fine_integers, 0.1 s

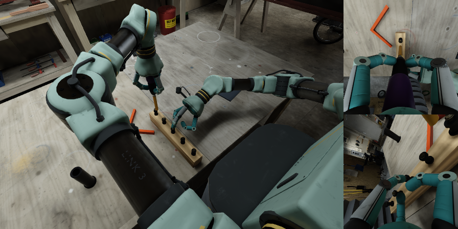R 466 24 102, -1 93 -37, 0 -37 -93, 13, tips 0 5 144, 17 10 109, -16 10 108. L 577 31 226, 0 -1 -100, 50 -87 0, 24, tips 0 19 132, 20 -7 133, -16 -11 132. Base. Camera 151 245 661, 51 -35 -78, -61 -79 -5
46613,2388,10155,-19535,-88,96,1268,0,478,14441,1673,966,10858,-1624,971,10800,57748,3114,22611,30308,8090,-89,2397,0,1904,13172,2031,-683,13271,-1622,-1081,13231,0,0,0

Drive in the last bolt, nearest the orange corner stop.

46601,2379,10214,-19555,-88,88,1303,0,505,14469,1658,944,10852,-1611,932,10834,59037,3116,22592,30293,8079,15,908,0,1115,12665,703,-22,12369,-449,-534,12431,2,2,2
